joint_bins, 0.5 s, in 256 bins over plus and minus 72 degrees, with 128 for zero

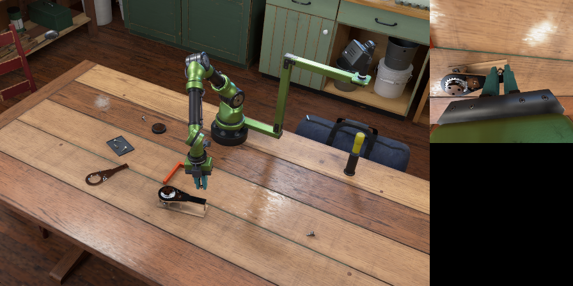R joints 22 36 45 96 -39 68 -10, 430 105 104, -3 12 -99, -31 94 13, 15. Camera 1486 705 1348, -67 -35 -65, -49 87 3

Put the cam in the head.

129 141 120 104 124 142 114 33
